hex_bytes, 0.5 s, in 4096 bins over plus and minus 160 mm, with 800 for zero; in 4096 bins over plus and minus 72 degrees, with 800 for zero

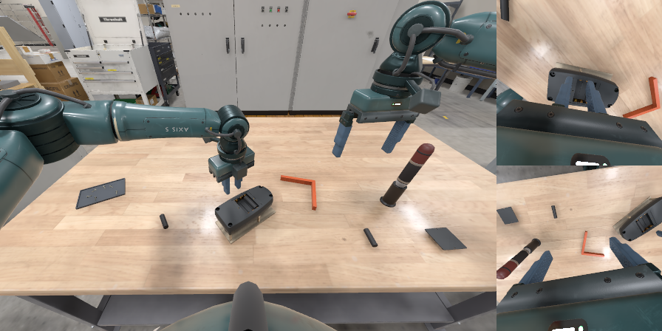R 251 221 333, 0 100 0, -99 0 -13, 108. L -46 380 372, -6 99 8, 80 -1 60, 27. Base. Head 0 39. Camera 1267, 0 63 78, 100 0 0

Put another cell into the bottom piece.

80080080080080080003FA6D37182C7F984A81FC1A800800800800800
